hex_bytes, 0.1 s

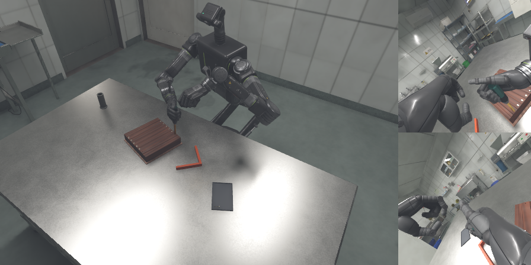R -65 839 1040, 83 7 -56, -56 0 -83, 0, tips 66 95 80, 22 48 73, 5 46 73, -12 44 72, -29 46 73. L -56 783 1017, -29 95 -13, 87 31 39, 5, tips 18 -32 106, 18 -62 108, 6 -43 74, -10 -41 66, -21 -39 59. Base. Camera 1059, 0 68 73, 100 -1 0

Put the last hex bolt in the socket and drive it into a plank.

8897FE7F0800800800FFF8008008008008008008008008008008008008008008007FB7F9809800800800F15800800800800800800800800800800800800800800800800800800
